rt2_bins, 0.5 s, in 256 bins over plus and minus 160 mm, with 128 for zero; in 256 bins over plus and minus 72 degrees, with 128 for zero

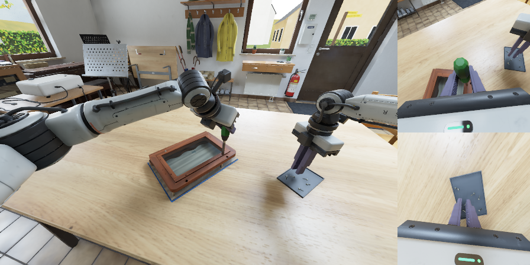R 527 -368 39, 0 0 -100, -99 -17 0, 13. L 601 -106 169, 55 -45 -70, -64 -77 0, 30. Base. Camera 159 0 439, 84 0 -55, 0 -100 0

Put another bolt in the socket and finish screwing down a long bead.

0 121 121 137 128 128 84 236 128 128 128 128 128 128 255 128 128 128
